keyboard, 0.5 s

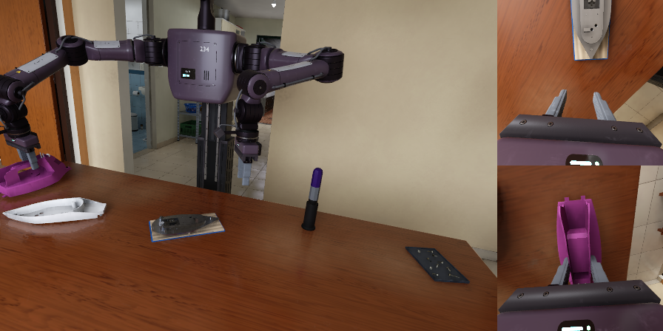R -772 392 968, -1 98 20, -92 -9 38, 36. L 10 318 810, 0 100 0, -26 0 97, 50. Base. Camera 493, 3 32 95, 100 -8 0

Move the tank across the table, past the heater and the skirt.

R> f12 x10
